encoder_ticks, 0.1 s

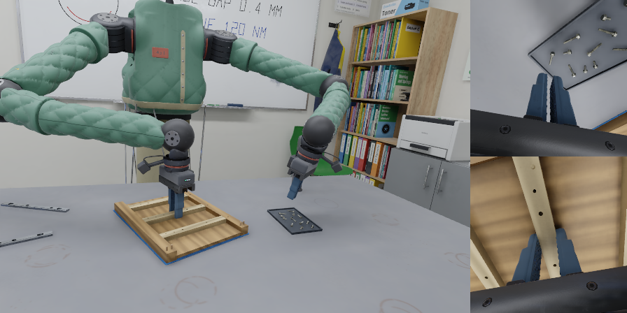R joints 57 31 -80 99 -119 86 135, 719 -45 25, 0 1 -100, -93 -37 0, 20. L joints 64 52 -84 96 87 -79 -100, 734 303 61, -20 -16 -97, 62 -78 0, 6. Torso joints 755. Camera 1452 -152 362, -91 33 -23, 33 94 7
2697,2400,1137,3171,693,3024,3579,20,2777,2643,1093,3138,3034,1150,909,6,755

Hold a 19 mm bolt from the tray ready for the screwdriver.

2696,2401,1136,3169,691,3024,3578,0,2778,2643,1093,3137,3035,1149,908,8,755
